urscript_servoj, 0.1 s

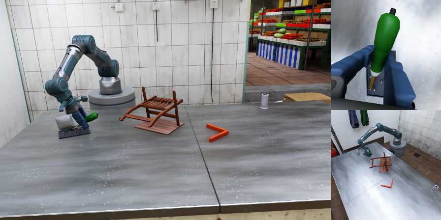R joints 10 55 64 17 80 74, 656 -37 40, -27 34 -90, 96 5 -27, 25. Torso joints 55. Base. Camera 1924 324 534, -95 3 -32, 5 100 -3
servoj([0.1753, 0.9668, 1.1257, 0.3000, 1.4049, 1.2913])
rq_move(183)
set_torso([0.055])
set_base([0.000, 0.000, 0.0000])

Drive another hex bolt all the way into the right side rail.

servoj([0.1824, 0.9690, 1.1227, 0.3044, 1.4095, 1.2817])
rq_move(255)
